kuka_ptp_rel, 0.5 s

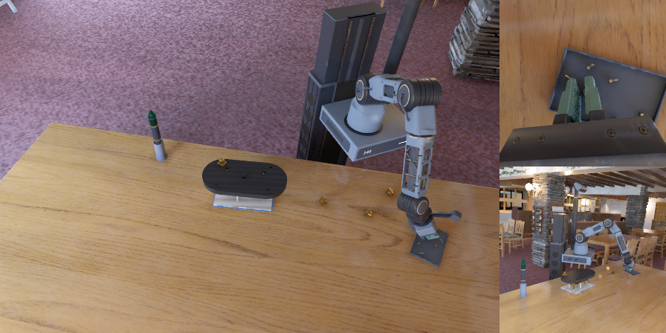R joints 15 51 101 66 40 -134, 555 -15 24, 28 54 -79, 89 -46 0, 10. Torso joints 480. Base. Camera 969 -854 1088, -63 25 -73, 35 94 1

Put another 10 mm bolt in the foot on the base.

PTP_REL {A1 0.00, A2 0.10, A3 -0.20, A4 -0.32, A5 0.18, A6 0.03}
GRIP(6.8)
